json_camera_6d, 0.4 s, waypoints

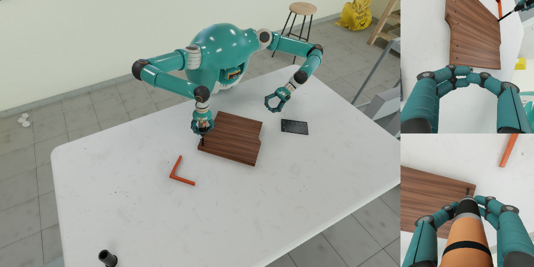R 13 -14 1204, 3 65 76, -100 -3 7, 26, tips 0 -22 145, 12 21 146, -12 21 146. L 374 -134 1358, -65 69 31, -76 -61 -23, 0, tips 0 7 128, 12 -3 129, -12 -2 130. Base. Camera 1065, -1 -64 -77
{"right": {"position": [0.013, -0.014, 1.204], "rotation": [-0.065, 0.762, -0.644, -0.997, -0.029, 0.066], "gripper": 0.026, "thumb": [0.000, -0.022, 0.145], "index": [0.012, 0.021, 0.146], "middle": [-0.012, 0.021, 0.146]}, "left": {"position": [0.374, -0.134, 1.358], "rotation": [-0.034, 0.383, -0.923, -0.756, -0.614, -0.227], "gripper": 0.000, "thumb": [0.000, 0.007, 0.128], "index": [0.012, -0.003, 0.129], "middle": [-0.012, -0.002, 0.130]}, "base": [0.000, 0.000, 0.000]}

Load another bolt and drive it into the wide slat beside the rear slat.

{"right": {"position": [0.013, -0.018, 1.200], "rotation": [-0.065, 0.762, -0.644, -0.997, -0.028, 0.067], "gripper": 0.010, "thumb": [0.000, -0.005, 0.138], "index": [0.012, 0.009, 0.142], "middle": [-0.012, 0.009, 0.142]}, "left": {"position": [0.375, -0.134, 1.359], "rotation": [-0.034, 0.383, -0.923, -0.756, -0.614, -0.227], "gripper": 0.000, "thumb": [0.000, 0.006, 0.128], "index": [0.012, -0.002, 0.128], "middle": [-0.012, 0.000, 0.129]}, "base": [0.000, 0.000, 0.000]}
